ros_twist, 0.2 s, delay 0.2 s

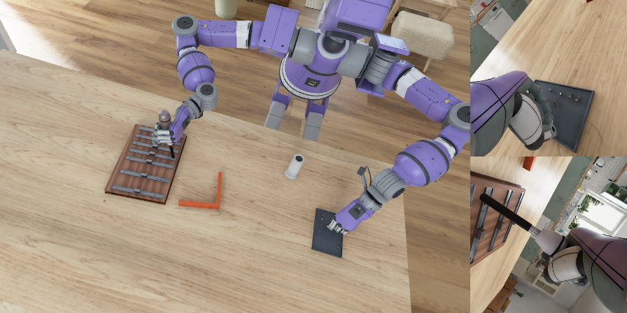R 554 -473 167, 40 -90 -16, 91 41 -7, 0, tips 36 64 102, 20 37 69, 6 36 69, -9 32 63. L 584 177 20, -4 7 -100, -78 62 8, 0, tips 18 -39 106, 20 -52 108, 6 -45 63, -10 -43 56. Base. Camera 1077 -156 902, -59 -5 -81, -26 96 13

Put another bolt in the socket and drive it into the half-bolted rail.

right_twist: {linear: {x: 0.128, y: 0.172, z: -0.041}, angular: {x: 0.59, y: 0.33, z: 0.57}}
right_gripper: {position: 0.000}
right_thumb: {thumb_x: 0.000, thumb_y: 0.000, thumb_z: 0.000}
right_index: {index_x: 0.000, index_y: 0.000, index_z: 0.000}
right_middle: {middle_x: 0.000, middle_y: 0.000, middle_z: 0.000}
right_ring: {ring_x: 0.000, ring_y: 0.000, ring_z: 0.000}
left_twist: {linear: {x: -0.016, y: -0.156, z: 0.060}, angular: {x: 0.06, y: -0.19, z: -0.88}}
left_gripper: {position: 0.000}
left_thumb: {thumb_x: 0.000, thumb_y: 0.000, thumb_z: 0.000}
left_index: {index_x: 0.000, index_y: 0.000, index_z: 0.000}
left_middle: {middle_x: 0.000, middle_y: 0.000, middle_z: 0.000}
left_ring: {ring_x: 0.000, ring_y: 0.000, ring_z: 0.000}
cmd_vel: {linear: {x: 0.000, y: 0.000}, angular: {z: 0.00}}
